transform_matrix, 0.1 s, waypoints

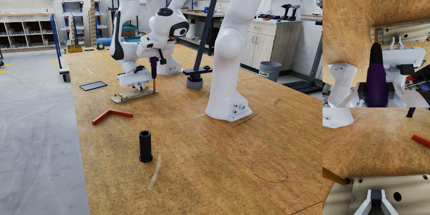R 346 -6 39, -15 82 -55, 98 18 0, 0. L 270 9 200, 4 -48 -88, 100 9 0, 34. Camera 692 1173 509, -33 -84 -44, -93 37 0
right matrix: -0.102 0.984 -0.148 0.346 0.537 0.180 0.824 -0.006 0.837 0.005 -0.547 0.039; gripper: 0.000
left matrix: -0.077 0.996 0.040 0.270 0.874 0.087 -0.477 0.009 -0.479 -0.002 -0.878 0.200; gripper: 0.034

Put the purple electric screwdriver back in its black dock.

right matrix: -0.100 0.984 -0.149 0.345 0.540 0.179 0.822 -0.008 0.836 0.002 -0.549 0.037
left matrix: -0.076 0.996 0.043 0.270 0.875 0.087 -0.476 0.009 -0.478 0.002 -0.879 0.198; gripper: 0.000
